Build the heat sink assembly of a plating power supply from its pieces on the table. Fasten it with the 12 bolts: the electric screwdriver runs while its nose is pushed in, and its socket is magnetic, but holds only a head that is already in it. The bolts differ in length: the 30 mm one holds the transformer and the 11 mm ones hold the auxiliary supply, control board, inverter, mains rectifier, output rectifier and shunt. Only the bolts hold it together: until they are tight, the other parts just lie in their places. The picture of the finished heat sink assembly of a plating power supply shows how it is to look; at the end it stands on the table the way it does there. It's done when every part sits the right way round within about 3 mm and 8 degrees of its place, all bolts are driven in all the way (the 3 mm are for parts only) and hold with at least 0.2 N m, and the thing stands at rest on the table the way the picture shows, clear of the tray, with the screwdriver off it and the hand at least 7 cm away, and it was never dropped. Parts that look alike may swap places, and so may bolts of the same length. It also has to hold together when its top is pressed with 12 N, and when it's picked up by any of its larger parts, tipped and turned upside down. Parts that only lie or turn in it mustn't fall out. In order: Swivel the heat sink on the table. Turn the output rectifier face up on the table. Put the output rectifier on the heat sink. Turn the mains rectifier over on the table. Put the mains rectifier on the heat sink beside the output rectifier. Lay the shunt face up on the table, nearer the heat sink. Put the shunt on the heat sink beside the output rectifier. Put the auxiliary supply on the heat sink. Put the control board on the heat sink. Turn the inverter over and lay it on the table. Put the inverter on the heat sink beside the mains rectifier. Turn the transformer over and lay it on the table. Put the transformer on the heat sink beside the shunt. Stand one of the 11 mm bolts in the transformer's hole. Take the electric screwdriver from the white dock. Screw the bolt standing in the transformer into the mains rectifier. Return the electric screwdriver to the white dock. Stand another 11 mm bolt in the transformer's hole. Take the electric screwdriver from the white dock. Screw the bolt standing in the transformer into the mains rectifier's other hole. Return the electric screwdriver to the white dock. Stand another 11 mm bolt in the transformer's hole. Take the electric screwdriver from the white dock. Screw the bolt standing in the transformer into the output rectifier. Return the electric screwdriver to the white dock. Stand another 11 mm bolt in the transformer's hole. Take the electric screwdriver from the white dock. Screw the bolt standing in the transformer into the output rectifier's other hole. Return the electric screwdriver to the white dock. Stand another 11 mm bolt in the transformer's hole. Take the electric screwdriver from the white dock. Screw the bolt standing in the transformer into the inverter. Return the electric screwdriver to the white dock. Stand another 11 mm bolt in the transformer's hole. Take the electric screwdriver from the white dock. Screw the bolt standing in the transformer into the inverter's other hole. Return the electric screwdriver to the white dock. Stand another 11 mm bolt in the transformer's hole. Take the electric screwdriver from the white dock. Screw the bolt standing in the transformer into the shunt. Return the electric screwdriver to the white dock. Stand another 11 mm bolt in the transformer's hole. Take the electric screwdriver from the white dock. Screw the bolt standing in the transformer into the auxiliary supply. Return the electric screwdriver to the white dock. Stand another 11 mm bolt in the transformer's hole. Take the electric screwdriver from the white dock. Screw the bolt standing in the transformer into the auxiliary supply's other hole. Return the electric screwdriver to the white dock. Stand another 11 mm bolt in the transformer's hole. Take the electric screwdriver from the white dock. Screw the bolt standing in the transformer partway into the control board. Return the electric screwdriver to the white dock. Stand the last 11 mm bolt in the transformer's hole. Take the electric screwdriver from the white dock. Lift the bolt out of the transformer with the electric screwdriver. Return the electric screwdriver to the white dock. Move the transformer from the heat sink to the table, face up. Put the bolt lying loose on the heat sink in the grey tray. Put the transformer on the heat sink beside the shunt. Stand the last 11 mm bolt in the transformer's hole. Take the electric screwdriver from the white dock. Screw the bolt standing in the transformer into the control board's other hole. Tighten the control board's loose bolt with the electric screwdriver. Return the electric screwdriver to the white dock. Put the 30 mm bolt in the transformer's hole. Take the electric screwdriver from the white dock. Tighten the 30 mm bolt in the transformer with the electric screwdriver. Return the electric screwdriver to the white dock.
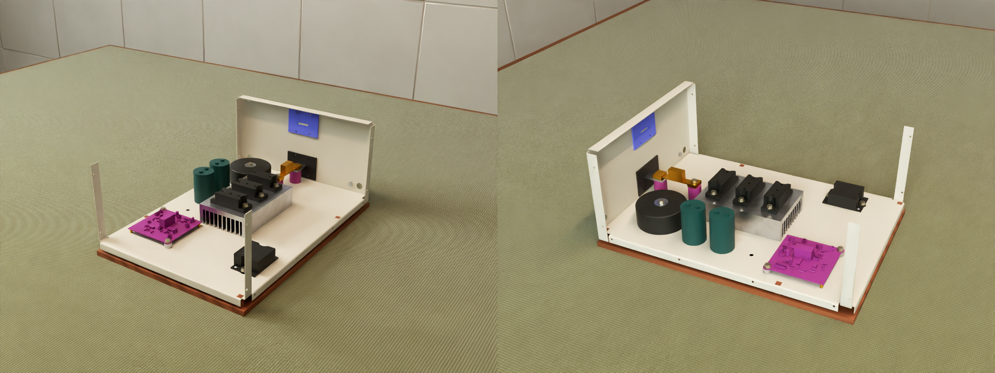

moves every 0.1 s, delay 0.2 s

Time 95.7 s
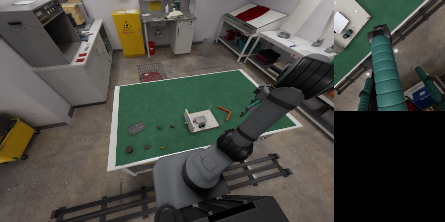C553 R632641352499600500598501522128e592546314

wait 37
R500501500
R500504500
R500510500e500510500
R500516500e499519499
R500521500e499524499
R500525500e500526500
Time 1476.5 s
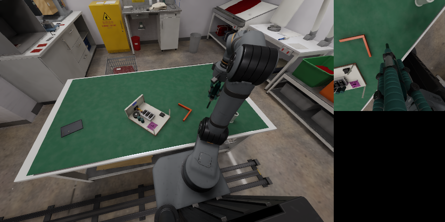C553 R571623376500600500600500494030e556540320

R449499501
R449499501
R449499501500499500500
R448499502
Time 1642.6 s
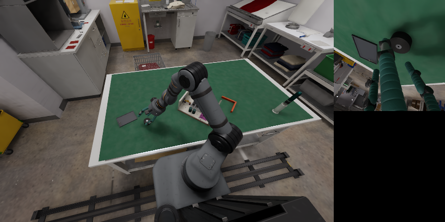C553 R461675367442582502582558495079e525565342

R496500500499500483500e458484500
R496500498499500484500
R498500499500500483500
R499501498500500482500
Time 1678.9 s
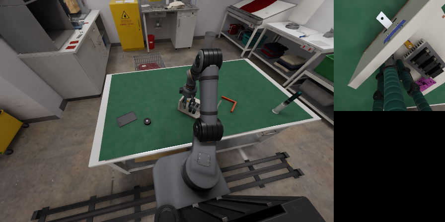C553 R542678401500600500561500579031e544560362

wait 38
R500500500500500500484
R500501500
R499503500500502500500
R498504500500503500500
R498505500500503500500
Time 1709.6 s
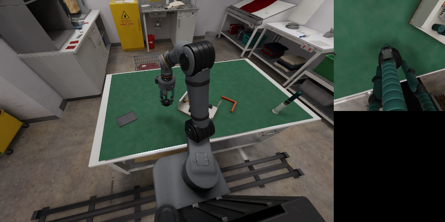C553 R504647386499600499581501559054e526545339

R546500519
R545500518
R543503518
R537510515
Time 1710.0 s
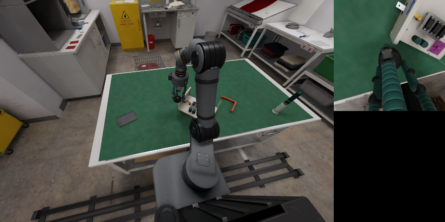C553 R524647394499600499581501559054e536547344

R528519512
R516529508
R508537505
R503542502
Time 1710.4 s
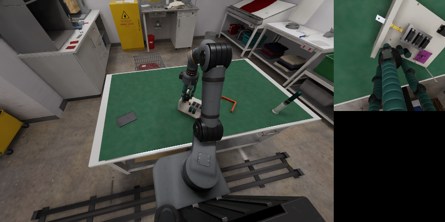C553 R540652401499600498581502559054e544550350

R501540500
R499534499
R498525499
R498515499
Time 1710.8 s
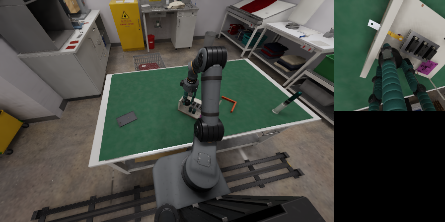C553 R543669402500600499581501559054e545557358

R499507500
R500502500
hold
hold
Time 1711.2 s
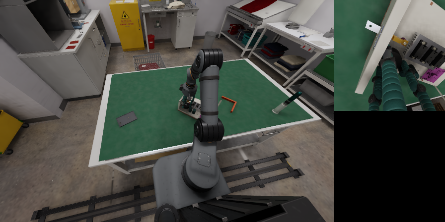C553 R542677402500600499581501559054e545560362

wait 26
R500501500
R500502500
R500503500501501500500
R500505500
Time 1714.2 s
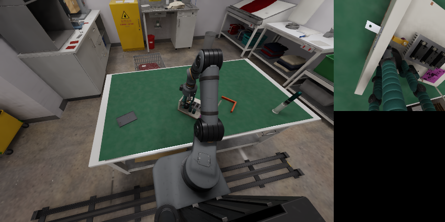C553 R542677402500600499581501559054e545560362

R500505500501500500500
R500505500
R500504500501500500500
R500502500
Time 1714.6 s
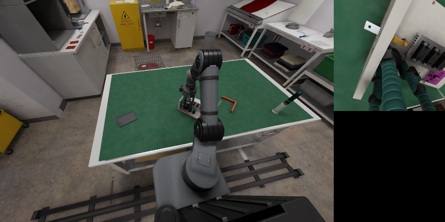C553 R542679402500600500581500558054e545561363

hold
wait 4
R500501500
hold
R500502500
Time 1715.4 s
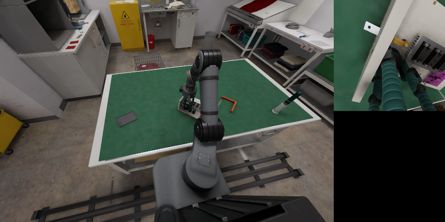C553 R542680402500600501581500558054e545561363

R500502500
R500500500
hold
hold
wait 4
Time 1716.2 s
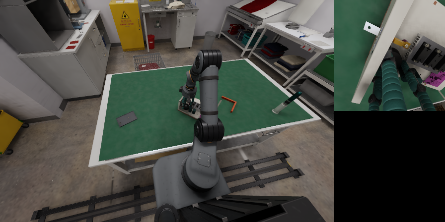C553 R542681402500600501581500558054e545562363

R500500500500500500515
R500500500500500500506
hold
hold
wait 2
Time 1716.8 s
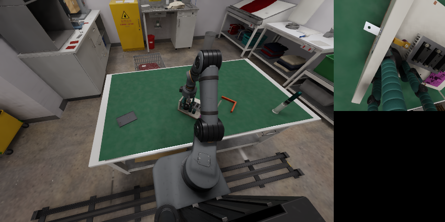C553 R542681402500600501581500558060e545562363

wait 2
R501499500
R501496500
R500492500
R500487500
R500485500
R500486500
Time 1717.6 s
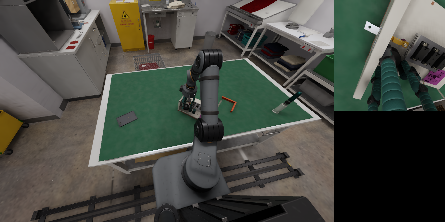C553 R542678402500600501581500558060e545561362

R500490500
R500495500
hold
hold
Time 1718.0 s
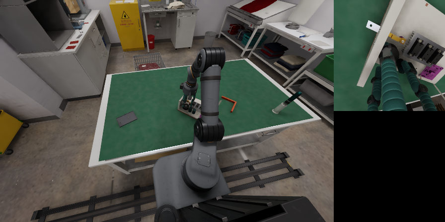C553 R543673402500600501581500558060e545558359

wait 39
R500498500
R500493500
R500485500
R500474500
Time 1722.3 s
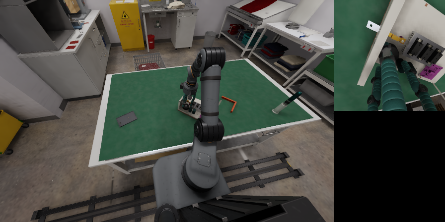C553 R542672402500600501581500558060e545557359

R499464500
R496460500
R491461499499501500474
R480470496499503500500
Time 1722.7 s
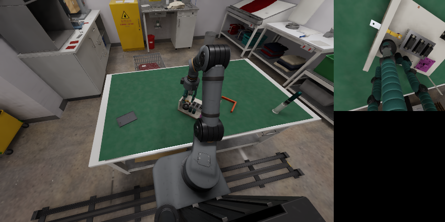C553 R542659402500600502581499558060e545553353

R470482494499505500500
R460492493499506499500
R454498492500507500500
R451500491500508500500
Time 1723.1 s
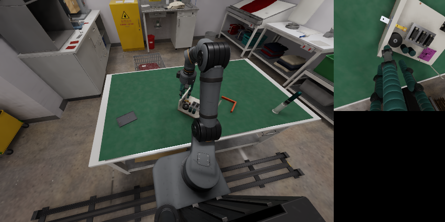C553 R532648400500600501584500553041e541549347

R452500490500508500500
R451500490499507500500
R450501491499507501500
R450501491500508501500
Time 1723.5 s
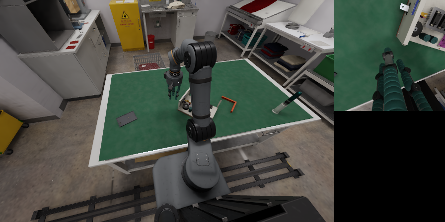C553 R514647397500600501590499544034e529548345

R451500491500508500500
R451499491500507500500
R451500491500507501500
R451500491500507501500
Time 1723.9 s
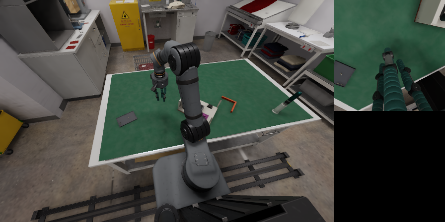C553 R489648392501600500595499532034e516549345

R452500491500508501500
R451500491500508501500
R451500491500507500500
R452500490500507500500
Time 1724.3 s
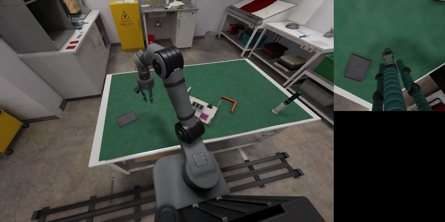C553 R468648388500600499598500521034e503552345

R454503490500507501500
R458511492500507501500
R464521493501506501500
R470532495501504501500
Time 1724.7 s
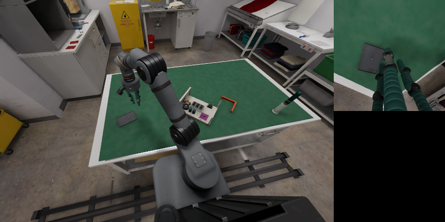C553 R447649384500600499600500510034e488557344

R474539495500503501500
R477543496500503501500
R478543497501503501500
R479539497501503501500
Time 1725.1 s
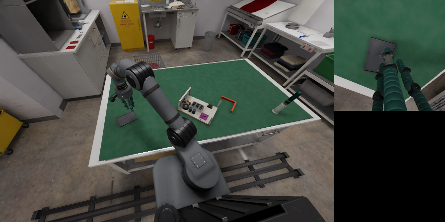C553 R434663381501600499600499503034e476566345

R483534498501503501500
R488525499
R493515500500501501500
R496506500
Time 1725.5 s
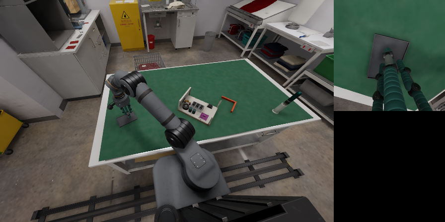C553 R426680379501600499600499498034e467578347

hold
hold
hold
hold
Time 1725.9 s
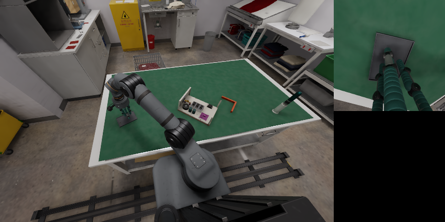C553 R424682379500600499600500498034e465581347

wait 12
R500500500500500500482
R500501500
R500502500
R500504500500499500500
R500505500
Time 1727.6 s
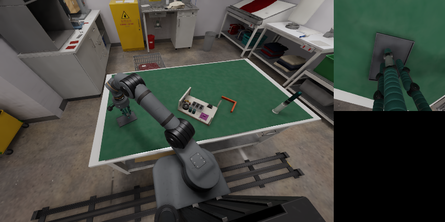C553 R424682379500600499600500498026e465581347

R500505500501499500500
R500504501501499500500
R500504501500499500500
R501505500
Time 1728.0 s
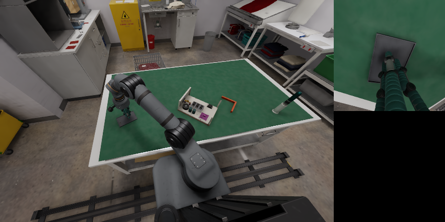C553 R424684379500600499600500499016e464582347

R500504500
R500502500
R500502500
R500503499
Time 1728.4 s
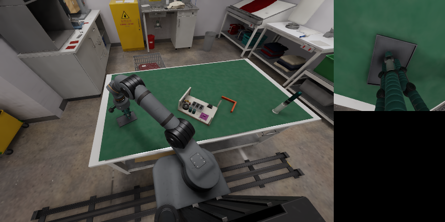C553 R425686380500600499600500500016e464583348

R500503500
R500502500
R500500500
hold
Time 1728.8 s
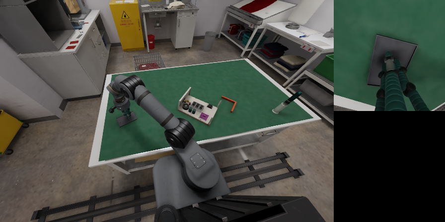C553 R425687379500600499600500500016e464583348

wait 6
R500500500500500500491
hold
hold
hold
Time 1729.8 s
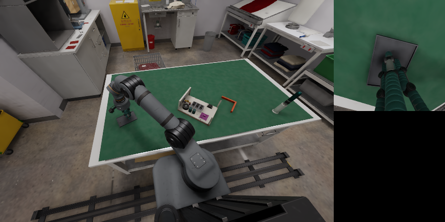C553 R425687379500600499600500500014e464583348

hold
R500500500500500500497
hold
hold
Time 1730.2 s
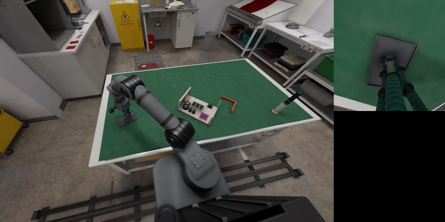C553 R425687379500600499600500500009e464583348

hold
hold
hold
hold
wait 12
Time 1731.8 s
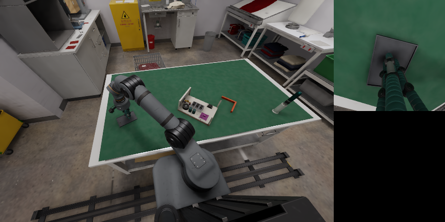C553 R425687379500600499600500500009e464583348

R500499500
R500497500
R501493500
R502487500
R504478500
R507470499500501500500
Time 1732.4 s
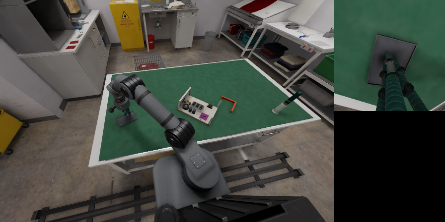C553 R425686379500600499600500500009e464582348

R510462499500502500500
R512458499500502500500
R513456499499502500500
R512457498499502499500
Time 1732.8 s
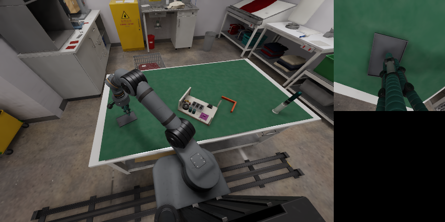C553 R427673379500600500600500499009e469573346

R511462499500502499500
R509469499500502499500
R507478499
R503487499499501499500
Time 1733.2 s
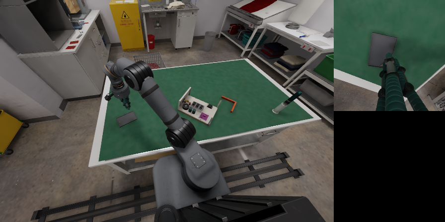C553 R432656379499600500600501496009e476563342

R501495499
hold
hold
hold
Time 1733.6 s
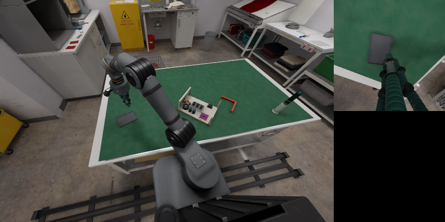C553 R435648378500600500600500494009e478561341

hold
B500496500
B500489500
B499479500
B499469500
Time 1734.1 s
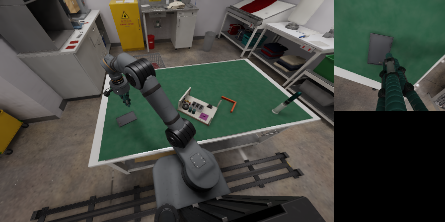C553 R435648378500600499600500494009e478561341

B500460500
B499453500
B498446500
B499441500
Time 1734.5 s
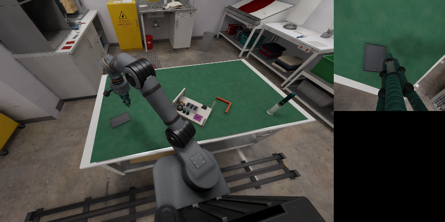C553 R435648378500600499600500494009e475561340

B499437500
B498434500
B498432500
B499432500
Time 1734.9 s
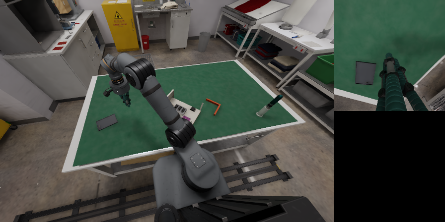C553 R435648378500600499600500494009e474561340

B499434500
B498436500
B499440500
B499445500
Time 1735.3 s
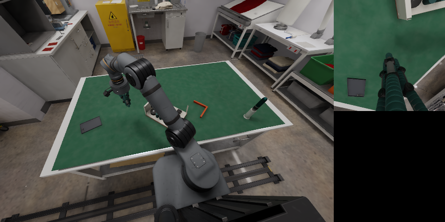C553 R435648378500600499600500494009e474561340

B499452500
B499460500
B499468500
B500476500
